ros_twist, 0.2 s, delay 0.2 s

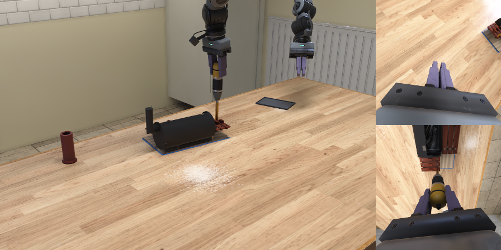R 333 -135 231, 0 11 -99, -100 0 0, 35. L 409 250 173, 42 -48 -77, -76 -65 -1, 8. Base. Camera 1435 -1183 647, -71 59 -38, 64 77 -1

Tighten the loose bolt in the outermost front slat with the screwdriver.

right_twist: {linear: {x: 0.000, y: 0.000, z: 0.016}, angular: {x: 0.00, y: 0.00, z: 0.00}}
right_gripper: {position: 0.000}
left_twist: {linear: {x: 0.000, y: 0.000, z: 0.000}, angular: {x: 0.00, y: 0.00, z: 0.00}}
left_gripper: {position: 0.009}
cmd_vel: {linear: {x: 0.000, y: 0.000}, angular: {z: 0.00}}
